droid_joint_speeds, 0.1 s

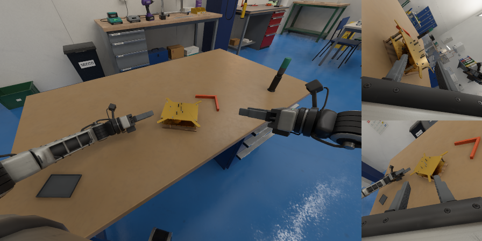R joints 117 56 -141 116 -118 -13 -128, 476 -107 231, 47 81 -34, 71 -58 -40, 50. L joints 17 54 -39 79 -4 40 99, 522 262 97, 69 -73 0, -52 -48 70, 58. Torso joints 392. Base. Head 14 45. Camera 119 19 508, 69 17 -71, 24 -97 0

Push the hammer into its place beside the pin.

[0.00, 0.00, 0.00, 0.00, 0.00, 0.00, 0.00, 0.54, -0.08, -0.04, -0.05, 0.08, 0.15, -0.06, 0.22, 0.47, 0.000, 0.000, 0.000, 0.00, 0.00, 0.00]
